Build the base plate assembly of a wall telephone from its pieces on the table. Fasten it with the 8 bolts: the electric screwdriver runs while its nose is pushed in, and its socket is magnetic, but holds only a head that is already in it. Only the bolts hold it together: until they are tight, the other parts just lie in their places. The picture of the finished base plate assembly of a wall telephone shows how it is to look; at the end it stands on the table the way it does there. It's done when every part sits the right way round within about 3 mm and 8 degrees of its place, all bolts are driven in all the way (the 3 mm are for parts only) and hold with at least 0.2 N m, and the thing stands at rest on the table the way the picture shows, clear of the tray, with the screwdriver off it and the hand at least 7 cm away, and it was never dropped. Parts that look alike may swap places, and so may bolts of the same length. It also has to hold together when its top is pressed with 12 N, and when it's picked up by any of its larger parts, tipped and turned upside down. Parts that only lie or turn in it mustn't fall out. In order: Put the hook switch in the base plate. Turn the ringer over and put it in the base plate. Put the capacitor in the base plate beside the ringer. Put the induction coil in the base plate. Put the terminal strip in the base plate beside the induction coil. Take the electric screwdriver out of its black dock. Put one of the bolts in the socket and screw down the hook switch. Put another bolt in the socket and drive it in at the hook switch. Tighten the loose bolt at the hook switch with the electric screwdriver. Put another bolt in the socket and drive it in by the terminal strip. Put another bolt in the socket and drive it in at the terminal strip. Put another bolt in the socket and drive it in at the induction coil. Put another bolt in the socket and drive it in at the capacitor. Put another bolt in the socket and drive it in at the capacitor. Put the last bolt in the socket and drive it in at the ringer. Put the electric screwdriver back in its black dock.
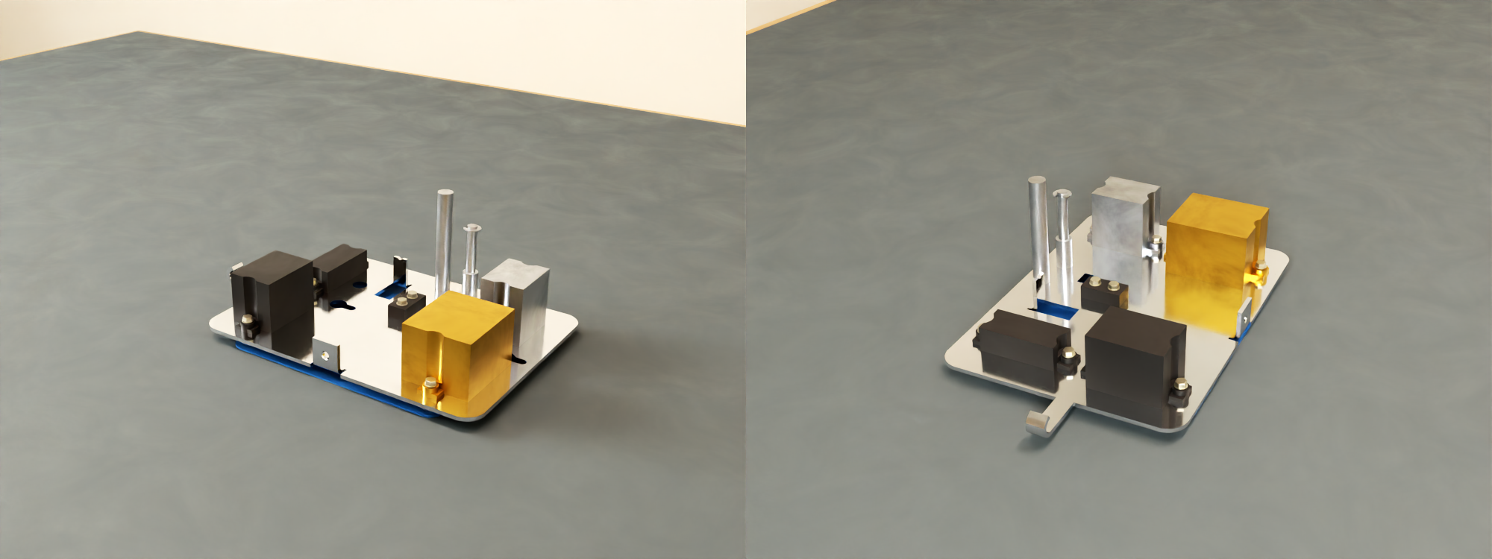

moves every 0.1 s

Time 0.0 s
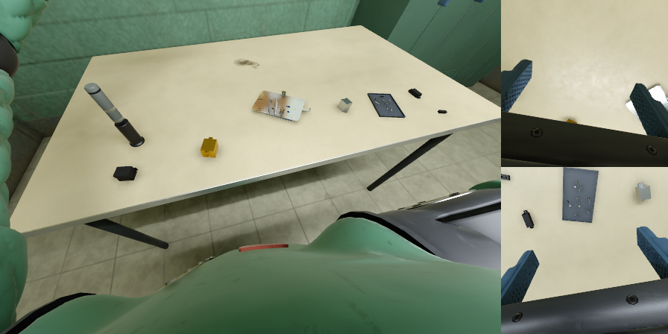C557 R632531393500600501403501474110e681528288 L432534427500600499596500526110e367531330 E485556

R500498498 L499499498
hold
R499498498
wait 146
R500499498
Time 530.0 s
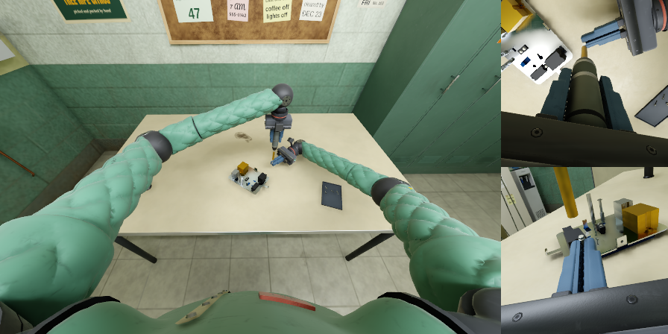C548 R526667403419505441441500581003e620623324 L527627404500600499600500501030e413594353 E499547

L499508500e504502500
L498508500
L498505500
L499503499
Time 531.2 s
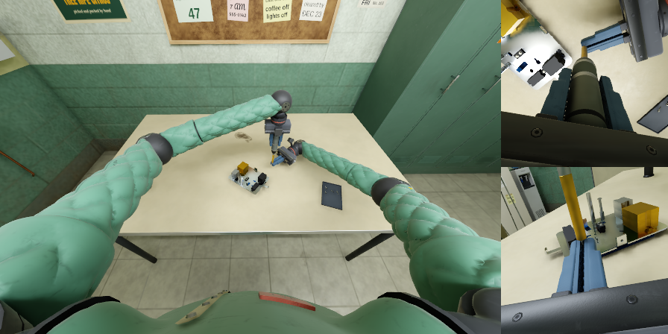C548 R526667403419506441441500581003e620623324 L527633405500600499600500501030e413596353 E499547

L499502498
R499496499500500501509 L499502498
L500502498
L500503499
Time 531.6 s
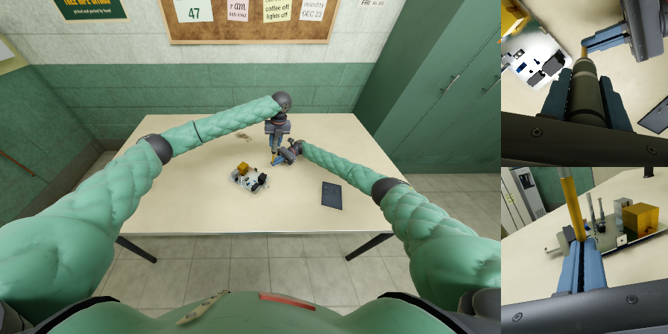C548 R526667403419506441441500581003e620623324 L527634404500600500600500501030e413596352 E499547

hold
hold
R498497498
hold
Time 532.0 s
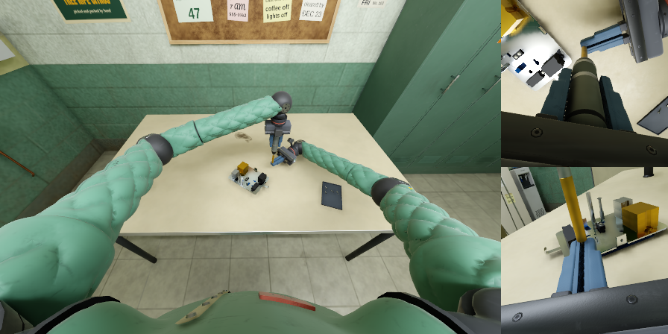C548 R526667403419506442442500581003e620623324 L527634405500600499600500502030e413597352 E499547

R499496499 L499501498
hold
L499500498
L500498498
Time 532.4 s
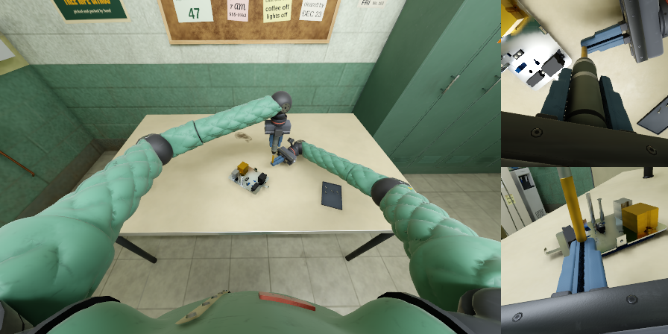C548 R526667403419506442442500581003e620623324 L527634405500600500600500502030e413597352 E499547

hold
L500498498
L499499498
hold
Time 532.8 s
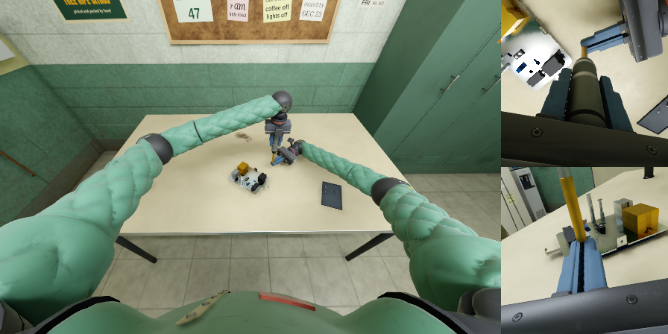C548 R526667403419505441441499581003e620623324 L527633404500600500600500501030e413596353 E499547

hold
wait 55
R499498499500500500514
R499498499500500500508
hold
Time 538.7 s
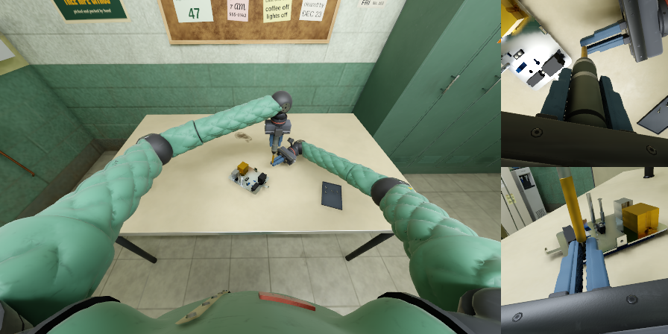C548 R526667404419505441441499581016e620623324 L527634404500600500600500501030e413596352 E499547

R499498498500500500497
hold
hold
R500499499500500500509
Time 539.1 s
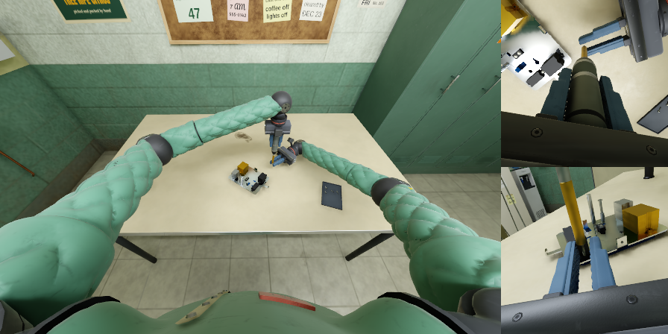C548 R526666403419505441441499581013e620623324 L527634404500600499600500501030e413597352 E499547

R499499499500500500497
R499498499
hold
hold
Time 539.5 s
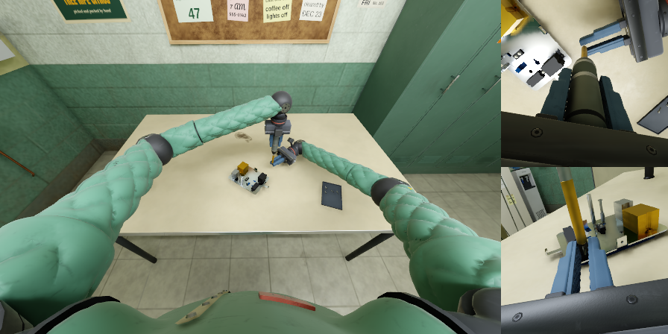C548 R526667403419505441441499581011e620623324 L527634404500600500600500501030e413597352 E499547

R501498500 L499496499
R504498502 L499493499
R509498504500500499500 L498488497
R514498505500500497500 L495485493
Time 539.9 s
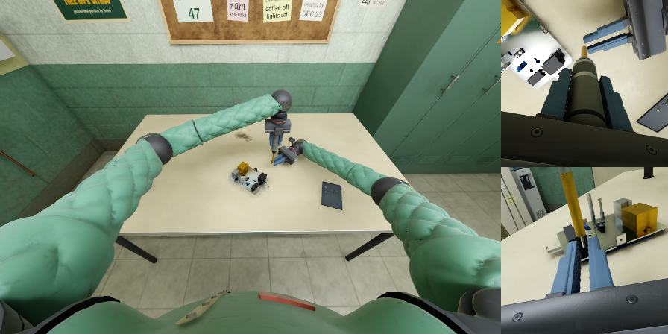C548 R528666405419505441441500581010e620622324 L527632404500600499600500501030e412596353 E499547

R521499500500501491500e506488505 L489489485
R528501494500502484503 L481495476
R535503484500503477500 L473501466
R540505477501505471500 L469504459e463500490
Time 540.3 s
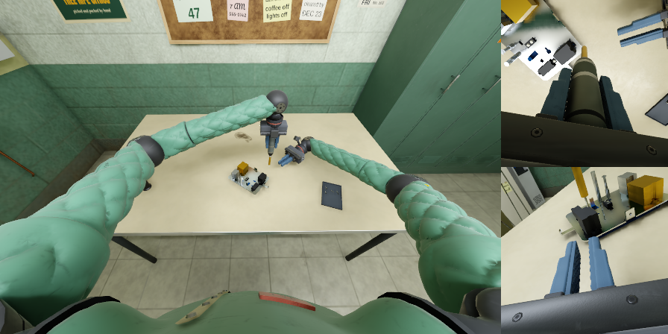C548 R539668402421522443445512582013e632614321 L520630395501600500600499501030e403598350 E499547

R542505475501506468497 L467507458e459490491
R544505476501508467500 L465508458
R544506476502510468500 L466511461
R546506476503512468500e537463479 L468513464
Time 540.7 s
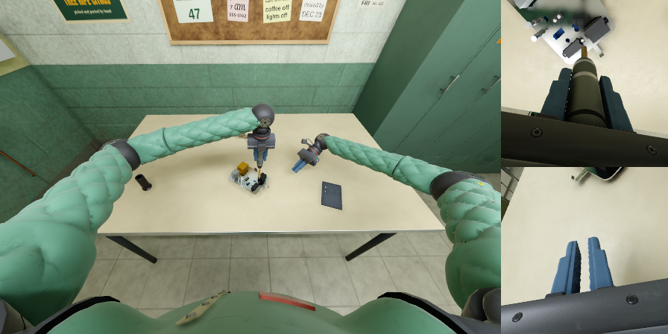C548 R558671393433557453465532588010e653599311 L506634379501600500600499501030e386597345 E499547

R546504475504513469500 L476513473
R545502475505514470500 L484514482e486507490
R545502473507515470500 L492511490
R543502474508516471503 L498506495
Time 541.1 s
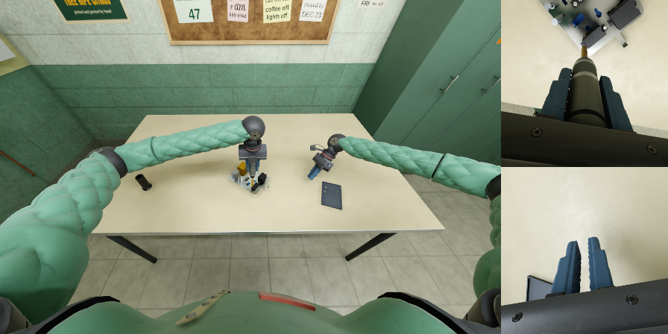C548 R577673382457585469500534594010e668583299 L499640371501600500600499501030e377600340 E499547

R544501475509518472500
R544501476510519474497
R543500478511518477500
R538500480510515480500
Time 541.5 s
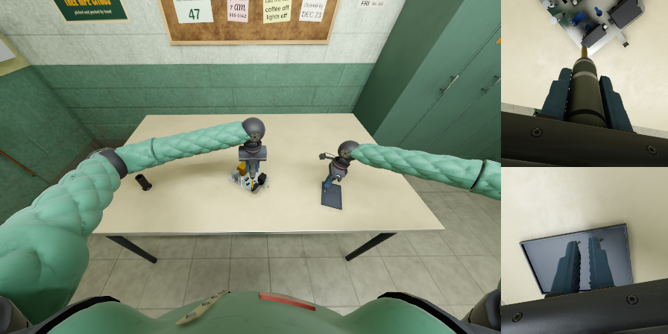C548 R596674373486599490534514593011e678575285 L499641370500600499600500501030e377601340 E499547

R526499486508510486500
R515499491505506491500
R506499495502503496500
hold
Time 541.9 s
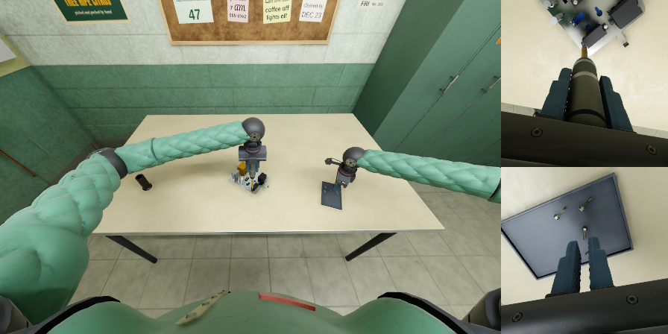C548 R604674369500600499545501589011e681573279 L499641371500600499600500501030e377601340 E499547

R500498499500500500503 L499498499
Re497499507
R499498499500500500497
hold
